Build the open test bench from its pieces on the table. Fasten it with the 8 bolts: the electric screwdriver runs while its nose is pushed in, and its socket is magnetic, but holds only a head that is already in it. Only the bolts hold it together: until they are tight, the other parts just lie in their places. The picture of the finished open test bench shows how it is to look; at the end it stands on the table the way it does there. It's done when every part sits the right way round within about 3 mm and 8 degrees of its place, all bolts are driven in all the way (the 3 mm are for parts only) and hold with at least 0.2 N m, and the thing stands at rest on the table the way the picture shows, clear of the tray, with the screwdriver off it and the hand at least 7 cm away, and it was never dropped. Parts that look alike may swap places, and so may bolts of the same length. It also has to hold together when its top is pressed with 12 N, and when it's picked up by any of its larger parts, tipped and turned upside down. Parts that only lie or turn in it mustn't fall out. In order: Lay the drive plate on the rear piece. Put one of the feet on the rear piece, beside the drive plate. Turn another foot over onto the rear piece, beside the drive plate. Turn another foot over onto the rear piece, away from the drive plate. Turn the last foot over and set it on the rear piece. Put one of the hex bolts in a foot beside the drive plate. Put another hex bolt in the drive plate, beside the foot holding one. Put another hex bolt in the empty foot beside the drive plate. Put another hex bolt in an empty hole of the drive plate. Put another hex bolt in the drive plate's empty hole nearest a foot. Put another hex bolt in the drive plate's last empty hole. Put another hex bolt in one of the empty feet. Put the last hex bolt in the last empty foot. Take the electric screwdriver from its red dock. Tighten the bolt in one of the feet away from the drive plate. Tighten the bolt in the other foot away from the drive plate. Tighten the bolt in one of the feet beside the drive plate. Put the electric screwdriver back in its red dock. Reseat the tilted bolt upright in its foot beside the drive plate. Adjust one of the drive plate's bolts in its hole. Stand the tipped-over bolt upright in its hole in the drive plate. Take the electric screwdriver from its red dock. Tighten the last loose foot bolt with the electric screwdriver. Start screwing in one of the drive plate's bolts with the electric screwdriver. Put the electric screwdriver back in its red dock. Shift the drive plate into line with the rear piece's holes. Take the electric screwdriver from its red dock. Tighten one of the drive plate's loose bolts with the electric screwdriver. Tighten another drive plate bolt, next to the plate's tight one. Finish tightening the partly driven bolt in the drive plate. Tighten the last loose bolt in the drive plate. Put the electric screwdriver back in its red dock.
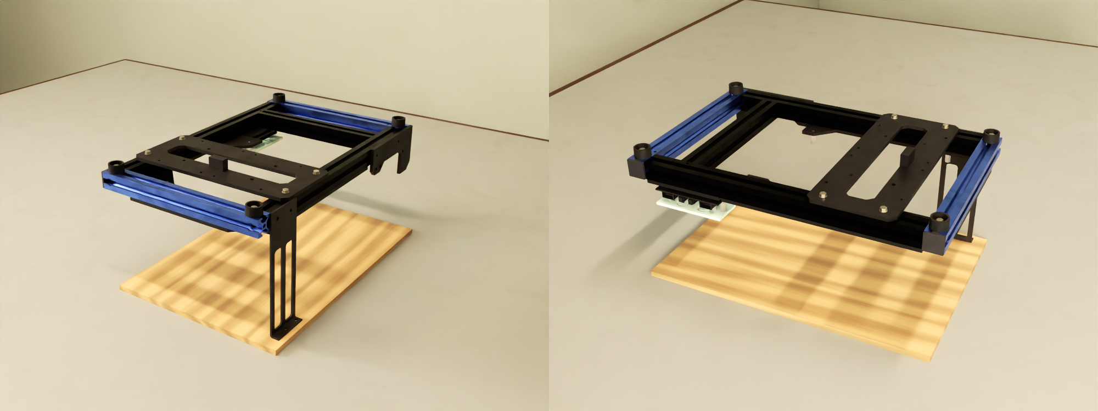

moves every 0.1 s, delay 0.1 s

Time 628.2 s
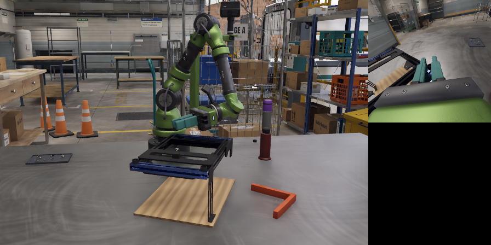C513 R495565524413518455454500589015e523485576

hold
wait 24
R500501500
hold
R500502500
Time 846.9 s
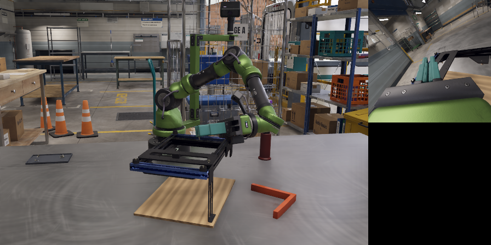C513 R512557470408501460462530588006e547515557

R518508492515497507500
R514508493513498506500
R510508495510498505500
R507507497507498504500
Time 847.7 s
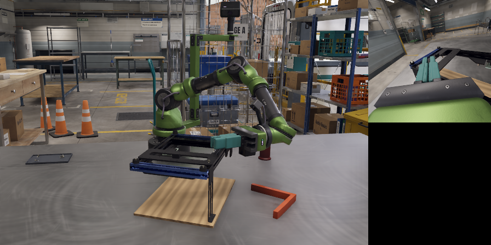C513 R521563466410500456456500590006e550523554

hold
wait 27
R500501500
R500503500
R500504500
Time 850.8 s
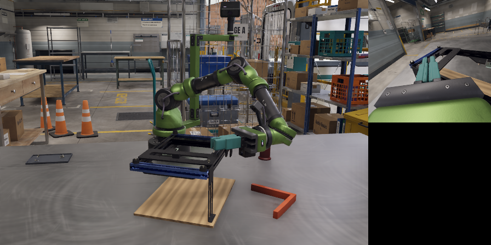C513 R521564466410500456456500590006e550524554

R500504499
R500504499
hold
R500501501
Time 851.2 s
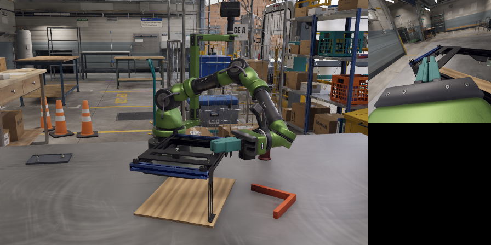C513 R521565466410500456456500590006e551525553

hold
hold
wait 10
R500501499
R500502499
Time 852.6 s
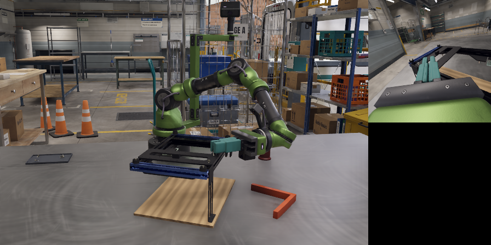C513 R521566466410500456456500590006e551525553

R500502500
hold
R501502501
hold
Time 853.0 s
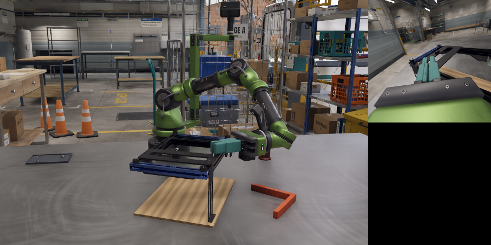C513 R521566466410500456456500590006e551525553

hold
hold
hold
hold
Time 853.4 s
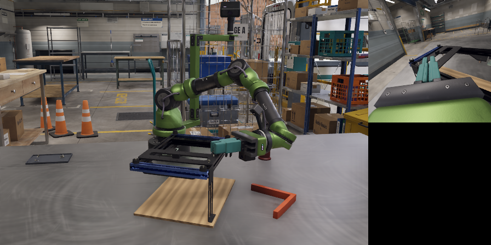C513 R521566466410499456456500590006e551526553

hold
hold
hold
hold
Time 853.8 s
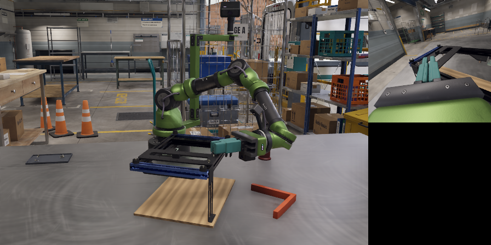C513 R521566466410499456456500590006e551526553

hold
hold
hold
R501501500
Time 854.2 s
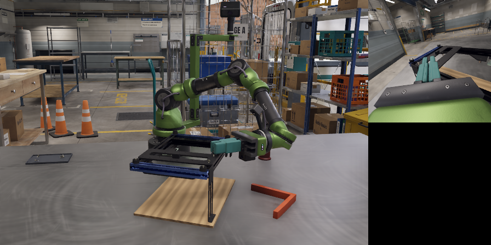C513 R521566466410499456456500590006e551526553

hold
R501501501
hold
R500501502
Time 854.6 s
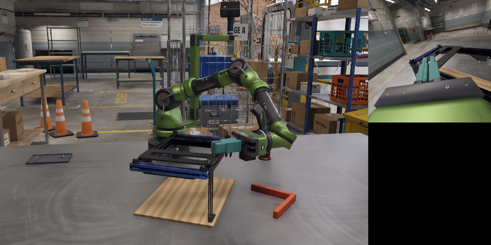C513 R522566466410500456456500590006e551526553

hold
R499501501
R498501500
hold
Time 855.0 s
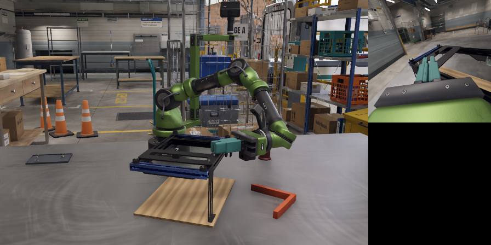C513 R522566466410500456456500590006e551525554

R499500499
R500500498
R501501498
R502501500
